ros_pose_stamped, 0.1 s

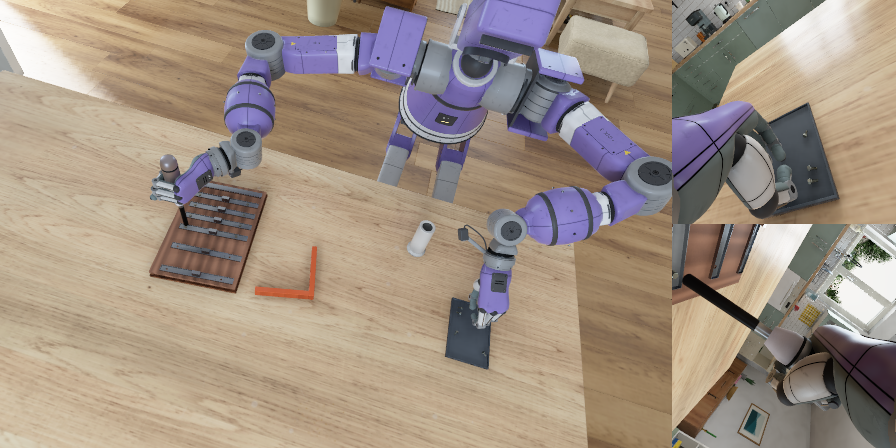R 582 -603 170, 22 -97 -6, 97 22 -5, 0, tips 35 64 102, 20 37 68, 5 36 68, -9 33 62. L 570 154 23, 5 2 -100, -98 -22 -5, 1, tips 18 -35 106, 18 -59 108, 6 -43 74, -10 -40 66. Base. Camera 1077 -156 902, -59 -5 -81, -26 96 13
right_pose: {position: {x: 0.5818, y: -0.6031, z: 0.1696}, orientation: {x: 0.440, y: 0.579, z: -0.442, w: 0.525}}
right_gripper: {position: 0.0000}
right_thumb: {thumb_x: 0.0354, thumb_y: 0.0642, thumb_z: 0.1021}
right_index: {index_x: 0.0200, index_y: 0.0374, index_z: 0.0680}
right_middle: {middle_x: 0.0051, middle_y: 0.0363, middle_z: 0.0677}
right_ring: {ring_x: -0.0094, ring_y: 0.0331, ring_z: 0.0621}
left_pose: {position: {x: 0.5702, y: 0.1536, z: 0.0232}, orientation: {x: -0.780, y: 0.626, z: -0.014, w: 0.021}}
left_gripper: {position: 0.0007}
left_thumb: {thumb_x: 0.0179, thumb_y: -0.0352, thumb_z: 0.1061}
left_index: {index_x: 0.0182, index_y: -0.0586, index_z: 0.1078}
left_middle: {middle_x: 0.0063, middle_y: -0.0431, middle_z: 0.0742}
left_ring: {ring_x: -0.0103, ring_y: -0.0399, ring_z: 0.0662}
base: {forward: 0.0000, left: 0.0000, turn_left: 0.000}

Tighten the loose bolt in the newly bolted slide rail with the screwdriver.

right_pose: {position: {x: 0.5823, y: -0.5804, z: 0.1842}, orientation: {x: 0.436, y: 0.585, z: -0.434, w: 0.529}}
right_thumb: {thumb_x: 0.0348, thumb_y: 0.0655, thumb_z: 0.1013}
right_index: {index_x: 0.0209, index_y: 0.0456, index_z: 0.0571}
right_middle: {middle_x: 0.0048, middle_y: 0.0433, middle_z: 0.0596}
right_ring: {ring_x: -0.0105, ring_y: 0.0412, ring_z: 0.0542}
left_pose: {position: {x: 0.5701, y: 0.1539, z: 0.0233}, orientation: {x: -0.779, y: 0.626, z: -0.014, w: 0.022}}
left_thumb: {thumb_x: 0.0179, thumb_y: -0.0353, thumb_z: 0.1061}
left_index: {index_x: 0.0183, index_y: -0.0580, index_z: 0.1073}
left_middle: {middle_x: 0.0062, middle_y: -0.0433, middle_z: 0.0742}
